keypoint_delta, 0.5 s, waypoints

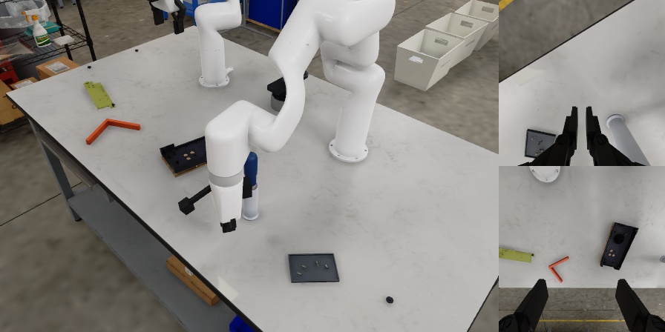R -241 456 1162, 0 100 0, 72 0 -70, 89. L -51 720 619, -1 100 0, -30 0 95, 11. Camera 818, 0 66 75, 100 0 0

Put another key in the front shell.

R500500500 L676500433505500501498500499
